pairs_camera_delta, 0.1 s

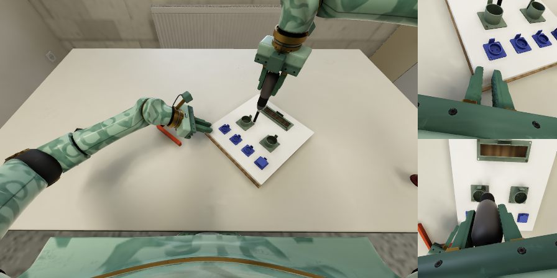R 175 -151 448, 0 53 85, 82 49 -30, 34. L -3 -43 567, 80 19 57, 17 84 -52, 15. Base. Head 0 58. Camera 506, 0 -53 -85

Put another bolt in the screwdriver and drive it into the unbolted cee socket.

R: position x=+0 y=-3 z=-4 grip=-34 | L: position x=-18 y=-7 z=-16 rotation rx=-1.5 ry=-1.4 rz=-0.3 grip=-4 | base forward=+0 left=+0 turn_left=+0.0
